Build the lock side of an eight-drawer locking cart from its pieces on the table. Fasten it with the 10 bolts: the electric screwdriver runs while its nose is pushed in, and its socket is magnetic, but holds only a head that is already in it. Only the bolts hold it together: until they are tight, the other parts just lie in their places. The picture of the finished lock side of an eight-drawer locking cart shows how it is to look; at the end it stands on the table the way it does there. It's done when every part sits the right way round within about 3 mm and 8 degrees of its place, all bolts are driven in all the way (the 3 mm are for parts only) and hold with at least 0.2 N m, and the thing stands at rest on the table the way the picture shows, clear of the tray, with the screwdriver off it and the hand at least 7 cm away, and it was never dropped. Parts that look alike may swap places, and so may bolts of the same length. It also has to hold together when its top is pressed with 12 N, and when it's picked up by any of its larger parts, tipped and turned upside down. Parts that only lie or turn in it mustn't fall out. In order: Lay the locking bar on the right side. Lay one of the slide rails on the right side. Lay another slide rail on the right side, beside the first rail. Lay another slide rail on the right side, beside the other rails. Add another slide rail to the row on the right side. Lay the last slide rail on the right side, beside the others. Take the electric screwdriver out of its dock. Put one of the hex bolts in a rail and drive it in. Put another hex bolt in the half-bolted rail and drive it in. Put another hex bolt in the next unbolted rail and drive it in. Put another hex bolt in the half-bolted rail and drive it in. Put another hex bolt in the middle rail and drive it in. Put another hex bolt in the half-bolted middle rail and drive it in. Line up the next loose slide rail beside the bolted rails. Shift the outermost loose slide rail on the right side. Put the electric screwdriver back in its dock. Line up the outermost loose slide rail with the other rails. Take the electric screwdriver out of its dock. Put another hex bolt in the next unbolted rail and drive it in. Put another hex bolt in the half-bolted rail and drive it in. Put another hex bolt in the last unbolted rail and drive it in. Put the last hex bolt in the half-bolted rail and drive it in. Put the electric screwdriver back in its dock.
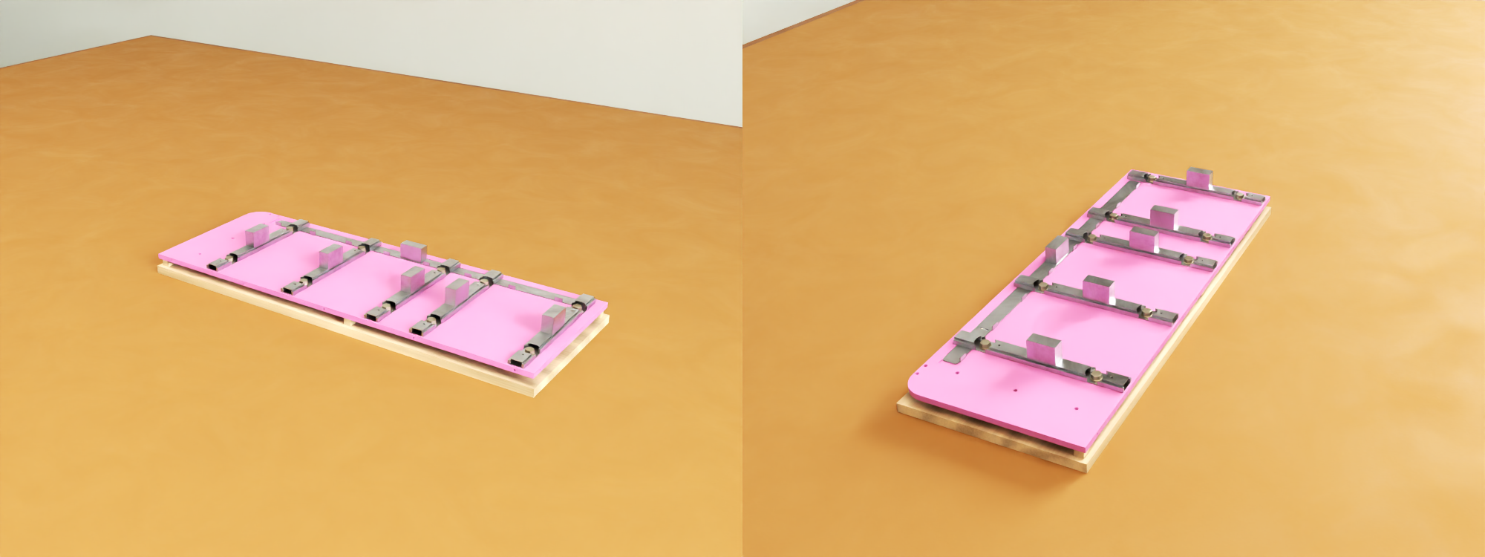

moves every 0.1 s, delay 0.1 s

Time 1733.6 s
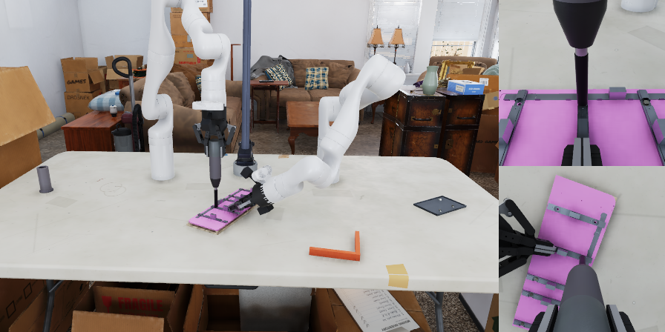C519 R477596554500600501402500519038e438476610 L491638546427553542551501586000e593534534

hold
R500504500
R500504500
hold
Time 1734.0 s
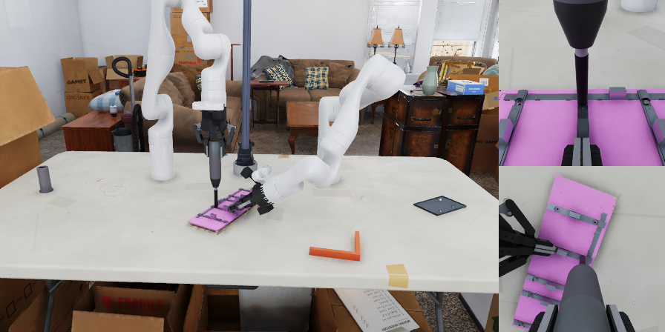C519 R477596554500600501402500519038e438476610 L491638546427553542551501586000e593534534

hold
hold
hold
hold
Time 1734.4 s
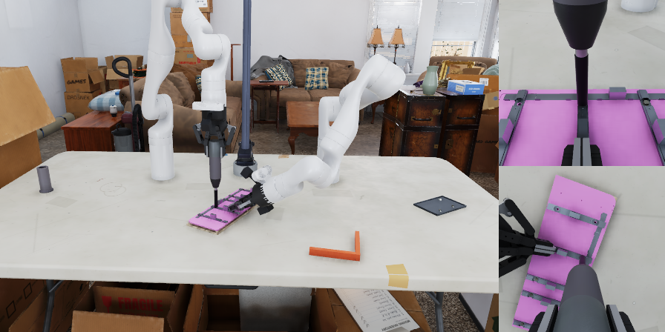C519 R477596554500600501402500519038e438476610 L491638546427553542551501586000e593534534

hold
hold
hold
hold
